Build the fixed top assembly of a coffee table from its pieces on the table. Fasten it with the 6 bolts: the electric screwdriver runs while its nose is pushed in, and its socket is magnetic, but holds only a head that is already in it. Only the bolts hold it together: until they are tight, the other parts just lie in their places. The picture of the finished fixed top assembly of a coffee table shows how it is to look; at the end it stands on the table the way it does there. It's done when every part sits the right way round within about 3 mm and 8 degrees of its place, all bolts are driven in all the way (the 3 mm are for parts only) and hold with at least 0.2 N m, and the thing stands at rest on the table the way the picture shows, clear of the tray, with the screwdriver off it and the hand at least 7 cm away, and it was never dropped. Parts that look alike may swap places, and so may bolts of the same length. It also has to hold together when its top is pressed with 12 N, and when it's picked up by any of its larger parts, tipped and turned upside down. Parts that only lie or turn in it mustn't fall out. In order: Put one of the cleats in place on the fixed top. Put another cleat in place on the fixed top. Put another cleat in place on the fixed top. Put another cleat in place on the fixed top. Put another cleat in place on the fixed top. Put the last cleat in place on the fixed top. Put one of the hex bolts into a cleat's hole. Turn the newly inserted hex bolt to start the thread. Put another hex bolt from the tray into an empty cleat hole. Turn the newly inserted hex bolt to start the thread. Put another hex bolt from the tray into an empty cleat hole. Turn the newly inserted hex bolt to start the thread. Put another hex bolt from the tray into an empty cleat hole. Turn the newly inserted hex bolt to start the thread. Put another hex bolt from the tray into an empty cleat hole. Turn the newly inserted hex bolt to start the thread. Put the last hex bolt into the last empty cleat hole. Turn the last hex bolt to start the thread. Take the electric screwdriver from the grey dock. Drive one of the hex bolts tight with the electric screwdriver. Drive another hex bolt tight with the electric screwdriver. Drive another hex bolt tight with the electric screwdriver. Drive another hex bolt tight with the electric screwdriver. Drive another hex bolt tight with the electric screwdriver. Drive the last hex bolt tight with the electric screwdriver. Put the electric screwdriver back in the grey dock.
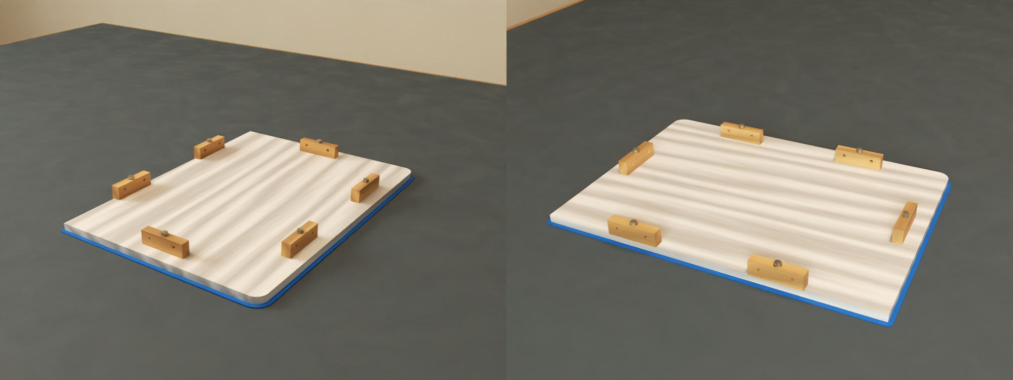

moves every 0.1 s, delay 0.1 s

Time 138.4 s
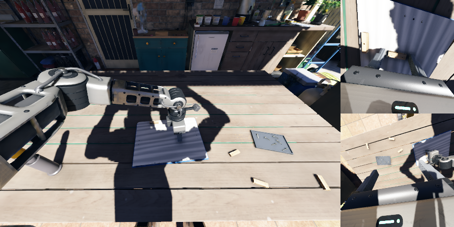C547 R573514288500600500400500501110e614484234 L509617325519598502511500401064e433541305 E501547

L500491501503500468500
L500491500503500469500
L500490500503500471500
L499492500502500478500
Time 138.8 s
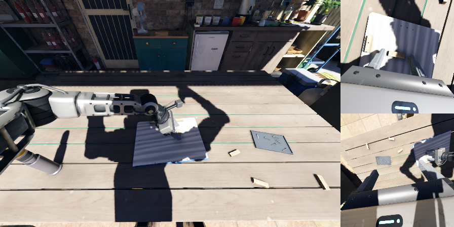C547 R573514288500600500400500501110e614484234 L510612325561579506511500401064e412550296 E501547

L499496500501500487500
L501499500501500494500
hold
L500500500
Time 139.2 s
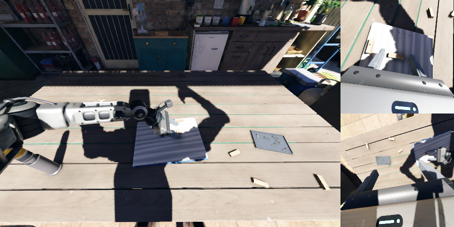C547 R573514288500600500400500501110e614484234 L509611325570571508511500401064e408553292 E501547

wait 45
L500502500
L500506500
L500510500
L500510500
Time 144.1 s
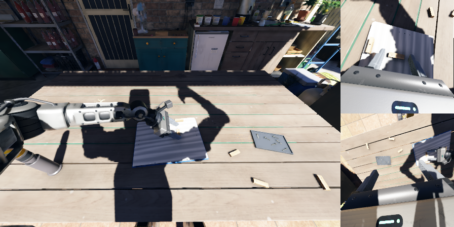C547 R573514288500600500400500501110e614484234 L510614325570571507511500401064e408554292 E501547

L500508500
L500505500
L500503500500500500488
L500502500
